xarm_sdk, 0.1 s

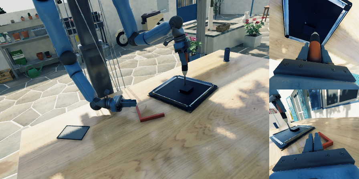R 477 15 834, 63 77 0, 77 -63 0, 8. L 478 388 957, 22 10 -97, -40 92 0, 38. Base. Camera 1183 -272 1342, -80 35 -49, 47 87 -16
right.set_servo_cartesian([477.4, 15.3, 834.2, 171.6, -89.8, 59.1])
right.set_gripper_position(70)
left.set_servo_cartesian([477.7, 388.0, 956.7, 179.8, 13.7, -156.6])
left.set_gripper_position(340)
base.move(0.0, 0.0, 0.0)

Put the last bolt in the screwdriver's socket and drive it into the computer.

right.set_servo_cartesian([477.3, 15.2, 834.2, 169.8, -89.8, 60.8])
right.set_gripper_position(80)
left.set_servo_cartesian([478.9, 388.3, 953.5, 179.7, 14.0, -156.7])
left.set_gripper_position(266)
base.move(0.0, 0.1, 0.0)
